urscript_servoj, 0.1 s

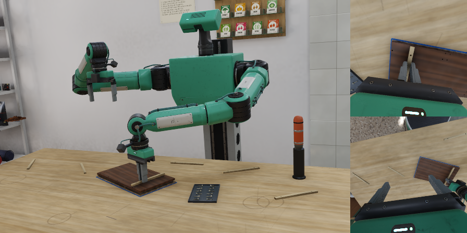R joints 89 63 -61 117 -77 115 -124, 473 -333 310, 0 0 -100, 0 100 0, 110. L joints 79 5 -88 66 79 -87 37, 660 -52 38, -1 0 -100, -41 -91 0, 9. Torso joints 553. Base. Camera 1798 657 528, -88 -43 -19, -42 90 -8
servoj([1.5523, 1.0977, -1.0617, 2.0342, -1.3453, 2.0103, -2.1567]) # right
rq_move(0) # right
servoj([1.3713, 0.0853, -1.5286, 1.1526, 1.3810, -1.5103, 0.6514]) # left
rq_move(233) # left
set_torso([0.553])
set_base([0.000, 0.000, 0.0000])

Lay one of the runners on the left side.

servoj([1.3628, 0.0841, -1.5317, 1.1485, 1.3740, -1.5019, 0.6500]) # left
rq_move(255) # left
